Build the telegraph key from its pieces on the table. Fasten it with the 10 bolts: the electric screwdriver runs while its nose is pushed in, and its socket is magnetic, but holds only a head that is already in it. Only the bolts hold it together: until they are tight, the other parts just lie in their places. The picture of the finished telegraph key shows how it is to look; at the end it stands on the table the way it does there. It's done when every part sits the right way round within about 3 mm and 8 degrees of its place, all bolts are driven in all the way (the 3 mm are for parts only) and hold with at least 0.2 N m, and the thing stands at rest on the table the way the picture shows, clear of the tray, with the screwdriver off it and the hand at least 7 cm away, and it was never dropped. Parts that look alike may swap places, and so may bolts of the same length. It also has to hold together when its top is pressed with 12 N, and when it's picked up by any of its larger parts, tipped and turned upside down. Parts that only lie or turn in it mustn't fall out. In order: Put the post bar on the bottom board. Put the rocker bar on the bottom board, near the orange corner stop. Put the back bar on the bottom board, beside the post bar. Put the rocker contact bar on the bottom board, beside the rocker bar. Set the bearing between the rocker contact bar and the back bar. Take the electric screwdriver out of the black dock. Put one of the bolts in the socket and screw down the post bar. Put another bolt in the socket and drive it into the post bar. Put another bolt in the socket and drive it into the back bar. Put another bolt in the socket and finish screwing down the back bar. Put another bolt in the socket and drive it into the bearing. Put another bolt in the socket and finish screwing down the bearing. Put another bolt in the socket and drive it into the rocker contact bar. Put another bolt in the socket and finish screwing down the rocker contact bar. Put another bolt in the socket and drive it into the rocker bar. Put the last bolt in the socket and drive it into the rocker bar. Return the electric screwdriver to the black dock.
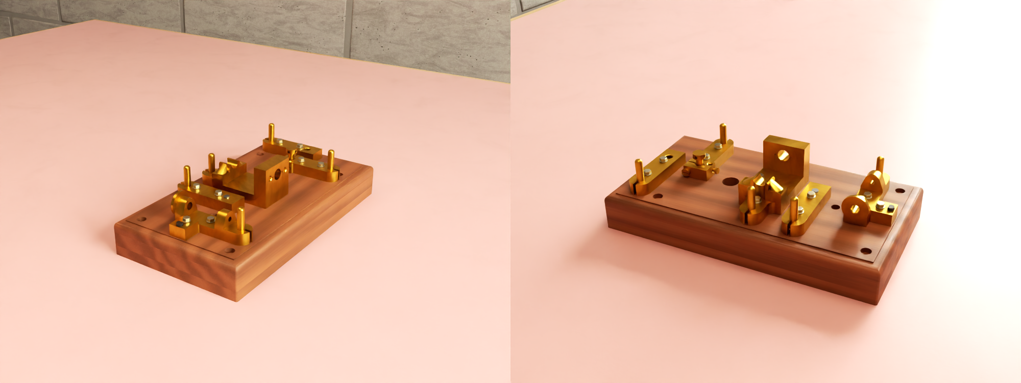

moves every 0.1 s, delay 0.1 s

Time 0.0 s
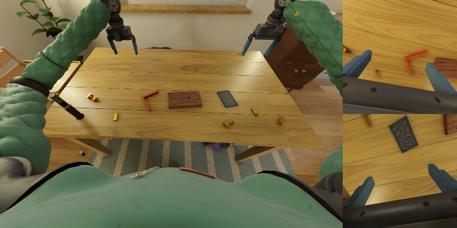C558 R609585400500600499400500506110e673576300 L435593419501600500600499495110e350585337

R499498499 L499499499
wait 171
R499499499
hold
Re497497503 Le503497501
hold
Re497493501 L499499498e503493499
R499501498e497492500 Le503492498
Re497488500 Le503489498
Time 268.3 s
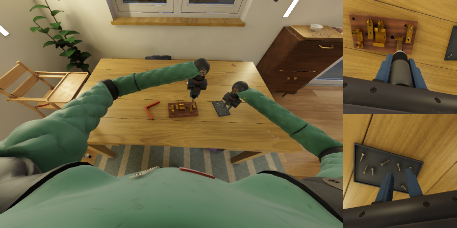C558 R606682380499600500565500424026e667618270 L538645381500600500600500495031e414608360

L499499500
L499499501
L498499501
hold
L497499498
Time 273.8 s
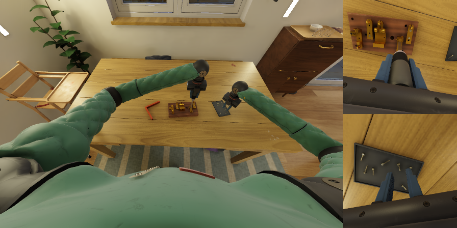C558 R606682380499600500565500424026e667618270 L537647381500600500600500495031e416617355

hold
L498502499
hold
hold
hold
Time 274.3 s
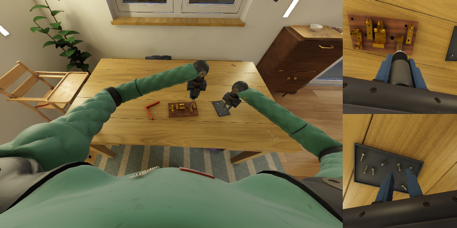C558 R606682380499600500565500424026e667618270 L537647381501600500600499495031e416617355

hold
L499502499
hold
hold
hold
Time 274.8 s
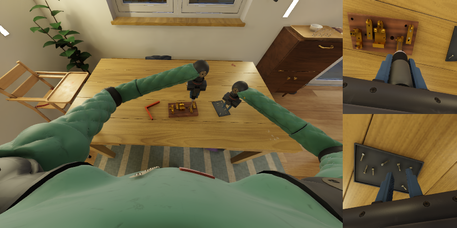C558 R606682380499600500565500424026e667618270 L537647381500600500600500495031e416617355

hold
hold
L499502499
R499499499500500499484
R499501499
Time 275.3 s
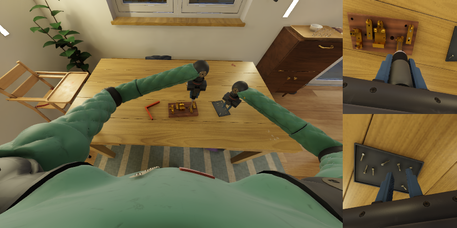C558 R606682380500600500565500424026e667619270 L537647381500600500600500495031e416617355

R499504499
R500505500 L498502499
R500504500
R499504499
R499504499
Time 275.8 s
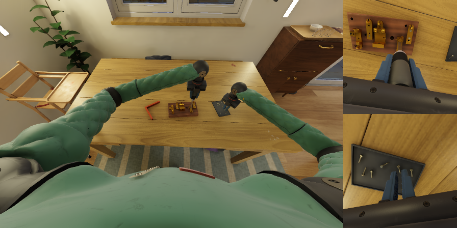C558 R606685380500600500565500424009e666620270 L537647381501600500600499496031e416617355

R499504499 L499502499
R499504499
R499504499
R499504500
R499504499
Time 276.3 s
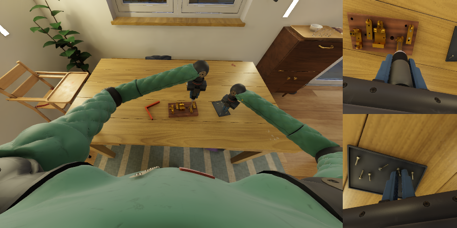C558 R606688380500600500565500424009e665621270 L537647381500600500600500495031e416617355

R499502499
R499498499
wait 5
R499498499500500500491
hold
hold
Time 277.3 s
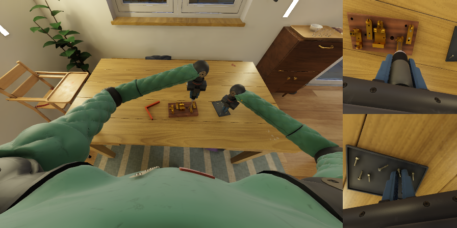C558 R606688380500600500565500424002e665621270 L537647381500600500600500495031e416617355

hold
hold
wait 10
R500497499
R500492499 L498498499e501495503
R498486499501499500500 L498495499e500488507
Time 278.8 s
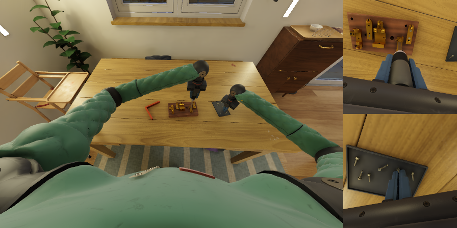C558 R606687380500600500565500424002e665620270 L537647381501600500600499495031e416616356

R495480498502492498500 L499492499e500485509
R491478496504482496500 L499488499e500481511
R487479493507470495500 L499475499e499468516
R483482490509462495500 L499469496500500496500e493472512
R480483489511459496500 L497469485500500482500
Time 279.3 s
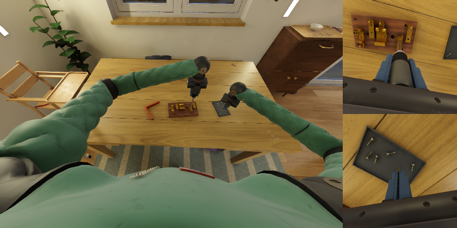C558 R601678377505599511590500457002e670614269 L537639380503600500600497495031e412604361

R479484489511459497500 L493474474499500469500
R477483489512457499500 L490477467498500461500
R476484489512457501500 L491481465498500460500e442547447
R477487488512458503500 L497490470499500466500
R477489488511457505500 L504498478499499474500
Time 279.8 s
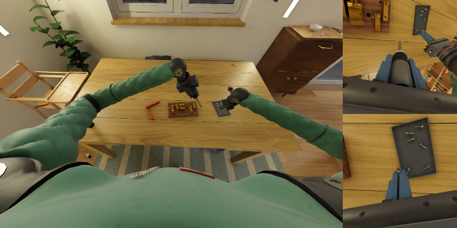C558 R589670373489594531594500534002e679603262 L535628365561579497579439496031e385624340

R478491487510458508500 L509505488499499485500
R477492486509458509500 L508508496500500494500
R477492485507459510500 L504505499
R477492484505461510500
R476491484504462511500
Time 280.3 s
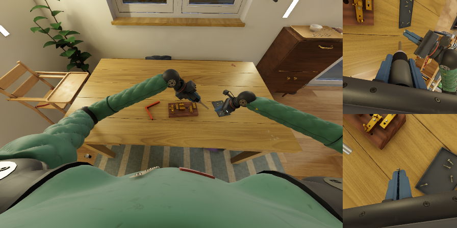C558 R576666366452585522543501590002e682594259 L538631363571570497570429497031e382631333

R478491485503464511500
R481490489501474508500
R486490494500488504500
R491492497
hold
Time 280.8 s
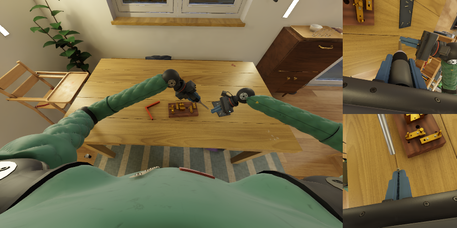C558 R568662362438578504506500600002e680597262 L538631362571570497570429497031e383631333

hold
hold
R499499499500499500500
hold
R499498500500500500500
hold
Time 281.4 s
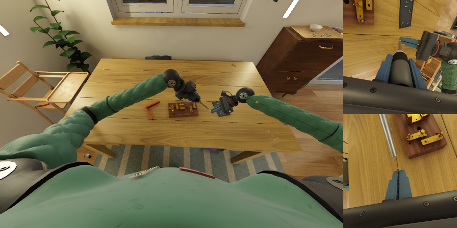C558 R568662362438578503506501600002e680597263 L538631363571570497570429497031e383631333

R499499499
hold
hold
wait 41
L500499499
L501500499
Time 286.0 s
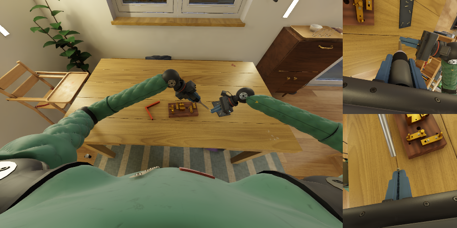C558 R568662362438578503506501600002e680597263 L538631363571570497570429497031e383631333

L502502499
L504504499
L505505499
L506506499
L505505499
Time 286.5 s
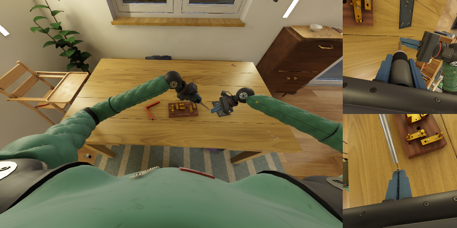C558 R568662362438578503506501600002e680597263 L541635363571570497570429497031e385633333

R499497499 L503503499
L501502499
R499498499 L501502498
L502502498
L503502499
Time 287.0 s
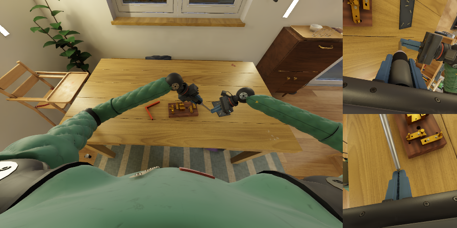C558 R568662362438578503506501600002e680597263 L542636362571570497570429497031e387634332

L504503499
L504503499
hold
R497496499 L502502498
L501501498
